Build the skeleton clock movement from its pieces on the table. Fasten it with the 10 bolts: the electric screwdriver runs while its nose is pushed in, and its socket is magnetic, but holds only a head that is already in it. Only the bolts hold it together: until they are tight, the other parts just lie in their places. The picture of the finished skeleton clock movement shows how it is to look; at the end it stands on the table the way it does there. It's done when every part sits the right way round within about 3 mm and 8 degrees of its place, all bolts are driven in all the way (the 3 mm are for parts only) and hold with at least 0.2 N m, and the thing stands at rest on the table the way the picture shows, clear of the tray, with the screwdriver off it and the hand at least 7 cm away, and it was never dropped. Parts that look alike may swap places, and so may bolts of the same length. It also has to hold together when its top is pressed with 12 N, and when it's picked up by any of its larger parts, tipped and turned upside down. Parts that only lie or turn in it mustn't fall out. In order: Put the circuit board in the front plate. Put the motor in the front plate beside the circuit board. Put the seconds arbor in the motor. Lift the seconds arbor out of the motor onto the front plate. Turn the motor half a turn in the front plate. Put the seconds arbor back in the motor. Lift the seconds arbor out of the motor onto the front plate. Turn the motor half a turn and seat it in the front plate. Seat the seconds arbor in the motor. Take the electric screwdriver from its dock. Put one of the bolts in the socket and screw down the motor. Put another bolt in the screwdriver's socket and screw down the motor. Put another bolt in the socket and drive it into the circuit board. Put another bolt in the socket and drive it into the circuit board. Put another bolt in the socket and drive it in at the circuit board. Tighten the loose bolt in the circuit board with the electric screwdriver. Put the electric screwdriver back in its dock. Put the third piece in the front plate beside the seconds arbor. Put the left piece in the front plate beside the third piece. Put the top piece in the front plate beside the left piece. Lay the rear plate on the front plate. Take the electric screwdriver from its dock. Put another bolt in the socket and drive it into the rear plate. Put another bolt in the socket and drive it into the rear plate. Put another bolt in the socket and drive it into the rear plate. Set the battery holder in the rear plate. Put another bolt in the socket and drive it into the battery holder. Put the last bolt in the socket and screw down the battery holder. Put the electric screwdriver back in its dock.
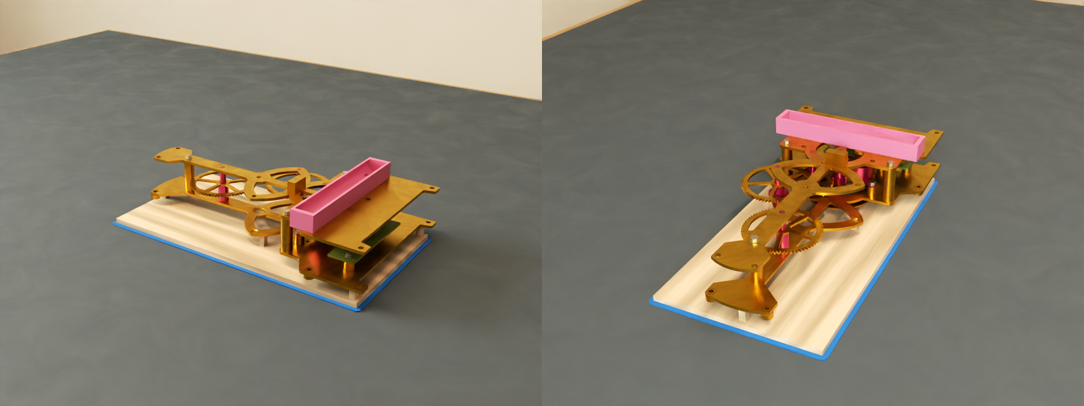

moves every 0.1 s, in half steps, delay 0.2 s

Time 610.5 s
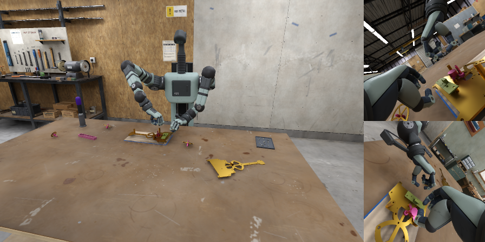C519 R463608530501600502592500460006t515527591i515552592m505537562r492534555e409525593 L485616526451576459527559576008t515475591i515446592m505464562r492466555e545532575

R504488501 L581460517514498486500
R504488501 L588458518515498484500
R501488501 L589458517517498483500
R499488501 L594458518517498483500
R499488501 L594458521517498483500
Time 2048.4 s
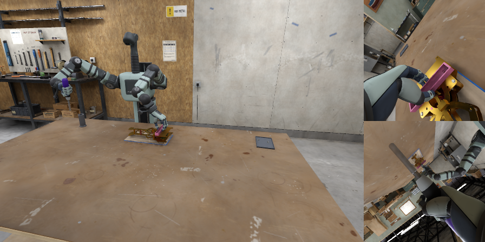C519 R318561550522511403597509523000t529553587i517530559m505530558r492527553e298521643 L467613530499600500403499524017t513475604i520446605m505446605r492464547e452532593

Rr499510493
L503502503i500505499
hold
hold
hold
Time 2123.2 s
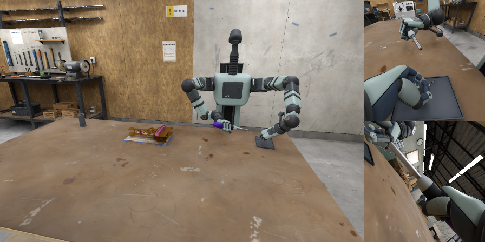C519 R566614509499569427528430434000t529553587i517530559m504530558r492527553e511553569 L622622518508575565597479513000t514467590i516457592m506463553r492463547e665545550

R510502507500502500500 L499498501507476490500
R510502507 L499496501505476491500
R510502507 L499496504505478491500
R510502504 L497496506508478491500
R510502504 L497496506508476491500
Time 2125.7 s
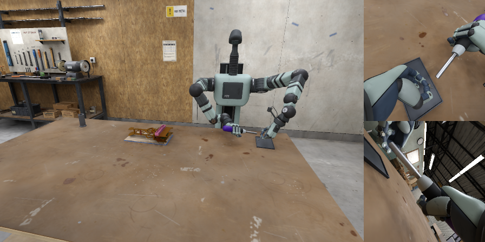C519 R580619509498569428526430433000t529553587i517530559m505530558r493527553e523560564 L619619522459559569526435571000t515467591i516457592m506463553r492463547e680536558

R504498504m499508489e497510500 L499498504503488494500
Re494512500 L499498504503492494500e497500500
R501500504 L499498504503494497500
L499500504501494499500
R501498504 L497496503501494499500
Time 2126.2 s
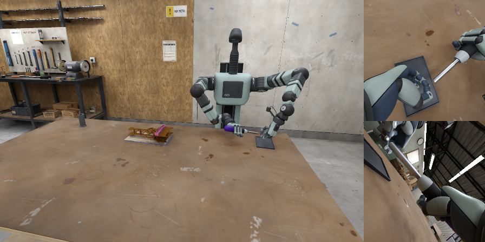C519 R581619509498569427526430433000t529553587i517530559m504530558r492527553e524561563 L619619522454559567514430571000t515467591i516457592m506463553r492463547e681536558

hold
Rm501508489
hold
hold
L500498503
hold
Rr499509492
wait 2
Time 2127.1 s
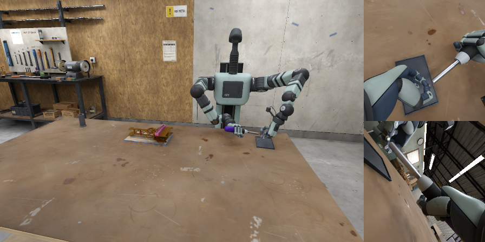C519 R582620509498569428526430433000t529553587i516530559m505530558r492527553e524561563 L618619522452558566511430570000t515467591i516457592m506463553r492463547e681536559

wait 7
Rm500508490
hold
Ri501508489
hold
Rr499509493
R502496507
R506496508
R509496508
R507498507
R506498506
R504498507
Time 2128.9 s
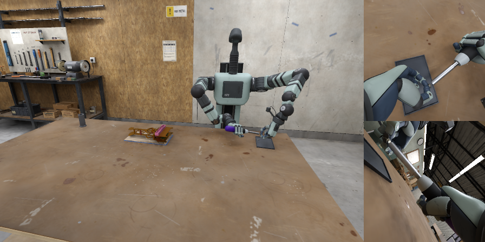C519 R583619509498569428526430433000t529553587i516531559m505530558r492527553e526561563 L619619522452558566511430570000t515467591i516457592m506463553r492463547e681536559

R503498506
R503498506
hold
hold
R500498508 Lt502488493
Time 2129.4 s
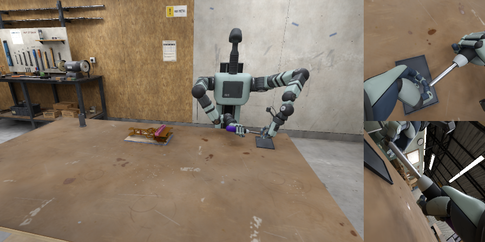C519 R584619509498569428526430433000t529553587i516531559m505530558r492527553e527561563 L619619522452558566511430570000t515467591i516457592m506463553r492463547e681536559

R499498510i502507488
R497500509
Rm500507489
R499500504
R499500501
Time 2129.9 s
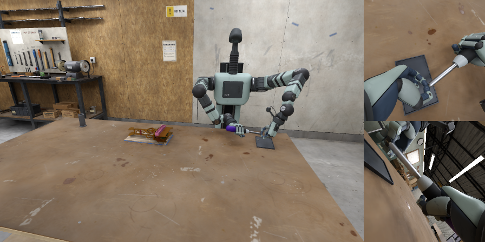C519 R584620510498569428526430433000t529553587i517531559m505530558r492527553e528561563 L619619522452558566511430570000t515467591i516457592m506463553r492463547e682536559

R499498501
R499496501
R500494503r499509492
hold
R500494506
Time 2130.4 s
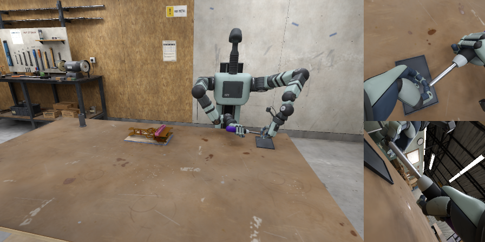C519 R584620509499569428526430433000t529553587i517530559m505530558r492527553e526562563 L619619522452558566511430570000t515467591i516457592m506463553r492463547e681536559

R499494507i501508488
hold
R499498510
R500500511
R499500510
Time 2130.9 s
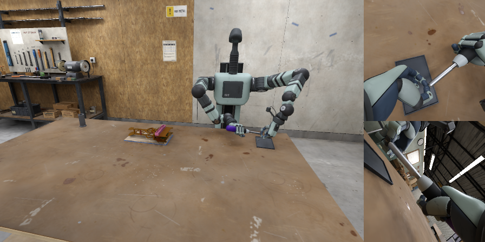C519 R584619509498569427526430433000t529553587i517530559m504530558r492527553e527561563 L618619522452558566511430570000t515467591i516457592m506463553r492463547e681536559

R499500507r500510493
R499502504m500508490
R500500503
R499498501
hold
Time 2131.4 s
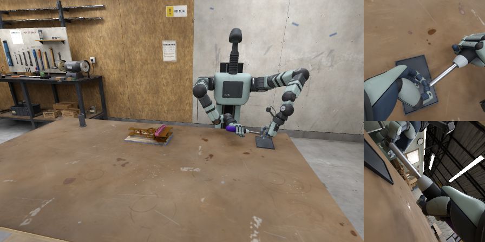C519 R584620510498569428526430433000t529553587i517530559m504530558r493527553e528561563 L619619522452558566511430570000t515467591i516457592m506463553r492463547e682536559

R499496504
hold
hold
R500498506
hold
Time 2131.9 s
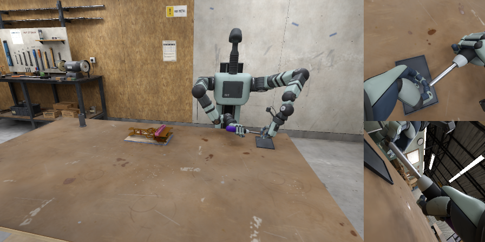C519 R584620509499569428526430433000t529553587i517530559m504530558r493527553e527561563 L619619522452558566511430570000t515467591i516457592m506463553r492463547e681536559

Rr499509492
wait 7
R500502508510502501500
R500506514523506502500
R500504514528506502500
R499500510527504504500m501508490
R496498510526504505500r499510493
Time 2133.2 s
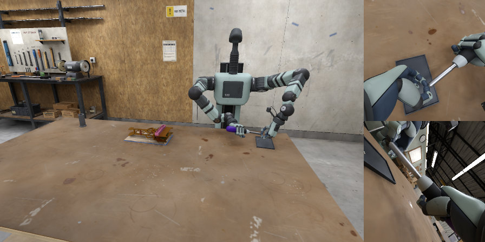C519 R584621511496576435524438425000t529553587i517530559m504530558r492527553e513572568 L619619522452558566511430570000t514467591i516457592m506463553r492463547e682536559

R499498510524504504500
R499500513526506502500
R500498511526506502500
R500498511528506502500 L497500503
R497500511531506502500
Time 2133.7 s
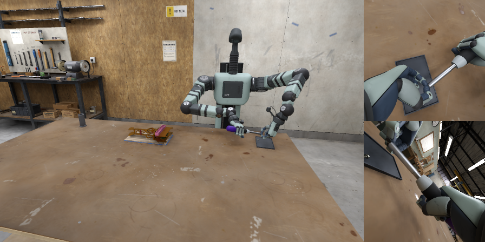C519 R584622513491590458521460411000t529553587i517530559m505530558r492527553e512602582 L619619522452558566511430570000t514467591i516457592m506463553r492463547e682536559

R497500511521504501500
hold
R500496503m500508489
hold
hold
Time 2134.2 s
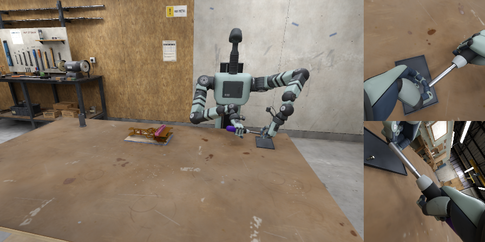C519 R583623515488595472519474405000t529553587i517530559m505530558r492527553e525615589 L618619522452558566511430570000t515467591i516457592m506463553r492463547e681536558

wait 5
Rm500507489
hold
R497496503
hold
hold
Rr499509492
hold
hold
hold
hold
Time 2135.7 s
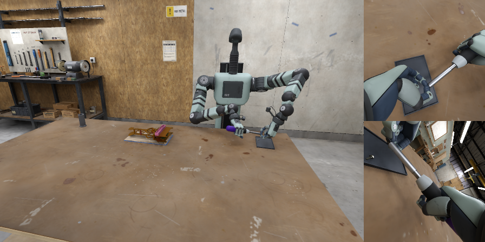C519 R583623515488595472519474405000t529553587i517530559m505530558r492527553e525615589 L618619522452558566511430570000t515467591i516457592m506463553r492463547e681536558

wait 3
R499496501
R500498500
hold
Rr499510493 Lt501491495i502510493
Rm499508490 Lt501497499i501504498
Lt500501500i500499500
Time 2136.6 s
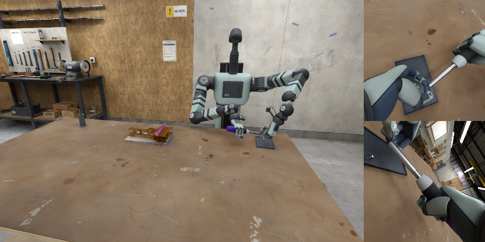C519 R583623515488595472519474405000t529553587i517530559m504530558r492527553e525615589 L618619522452558566511430570000t515467591i516457592m506463553r492463547e681536558

Rm500508490
hold
Lt500502500i500498501
Lt500504500i500496500
Lt500506500i499493500m500501503r500501502
R500496503 Lt500504500m500500505r500502505
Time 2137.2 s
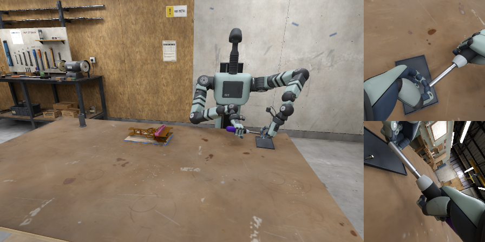C519 R583623515489595472519474405000t529553587i517530559m504530558r492527553e525615589 L618619522452558566511430570000t515470591i516455592m506463553r492463547e681536558

Lt499501500m500500505r500502505
Lt500498500m500500505r500501505
Lt500498500m500500504r500501504
Rr499509492 Lm500500503
hold
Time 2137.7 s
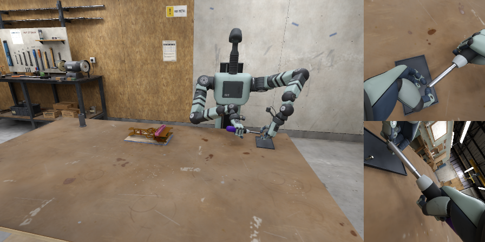C519 R583623515489595472519474405000t529553587i517530559m504530558r492527553e525615589 L618619522452558566511430570004t515472591i515449592m506463560r492466553e681536558

Lr500500501
hold
Rm501508490
hold
hold
hold
hold
Rr500509492
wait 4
Rm500508489
hold
hold
hold
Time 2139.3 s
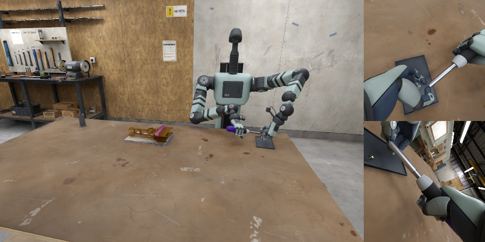C519 R583623515489595472519474405000t529553587i517530559m505530558r493527553e525615589 L618619522452558566511430570003t515472591i515449592m506463562r492466555e681536558

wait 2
Rr499509493e501490487
Rm499508490
Re507488481
Re511488480
Re509486479
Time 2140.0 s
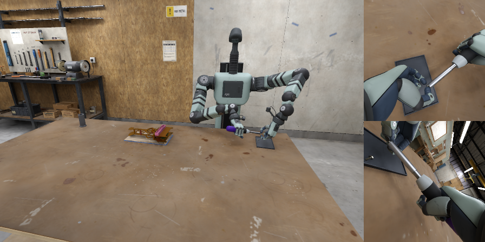C519 R583623515489595472519474405000t529553587i517530559m504530558r492527553e525613587 L618619522452558566511430570003t515472591i515449592m506463562r492466555e681536558

Re509484479
Rm501508489e508480474
Re505476474
Re502472472
Re498464468
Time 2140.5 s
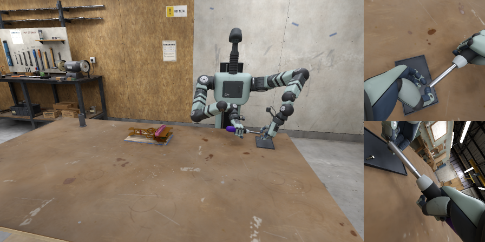C519 R583623515489595472519474405000t529553587i517530559m505530558r492527553e526608581 L618619522452558566511430570003t515472591i515449592m506463562r492466555e681536558

Re492454465
Re487446465
Re482438466
Re481432468
R500496503e482426469
